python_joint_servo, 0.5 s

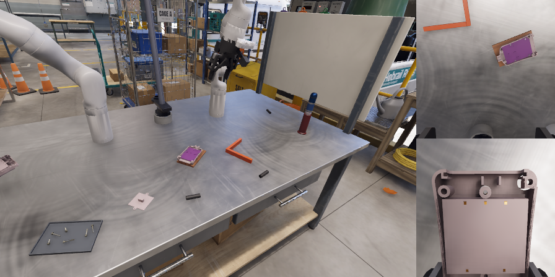R joints -76 43 -34 92 22 64 149, 314 -686 109, -9 17 -98, 91 41 -2, 69. L joints 14 16 -15 85 -9 87 138, 369 106 337, -22 -15 -97, 25 -96 9, 85. Camera 1053 -381 554, -71 47 -52, 52 85 6
right.servo_j([-1.324, 0.754, -0.590, 1.603, 0.387, 1.113, 2.604])
right.gripper.move(0.069)
left.servo_j([0.240, 0.274, -0.268, 1.490, -0.165, 1.511, 2.415])
left.gripper.move(0.085)

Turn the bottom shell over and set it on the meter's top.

right.servo_j([-1.204, 0.803, -0.590, 1.494, 0.209, 1.398, 2.425])
right.gripper.move(0.060)
left.servo_j([0.155, 0.426, -0.238, 1.452, -0.383, 1.530, 2.319])
